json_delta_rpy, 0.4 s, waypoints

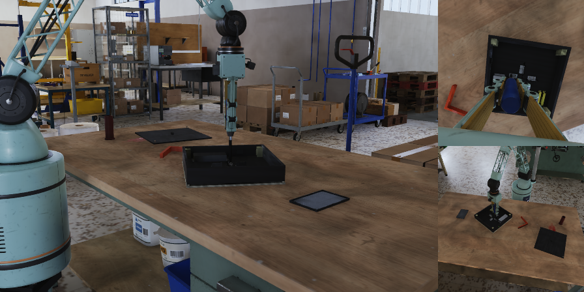R 352 -608 161, 0 0 -100, -96 -28 0, 31. Base. Camera -1141 -808 419, 96 15 -22, 16 -99 0

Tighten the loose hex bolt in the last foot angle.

{"arm": {"position": {"x": -4.8, "y": -1.8, "z": 6.0}, "rotation": {"roll": 0.1, "pitch": -0.5, "yaw": 0.0}, "grip": 0.12}}
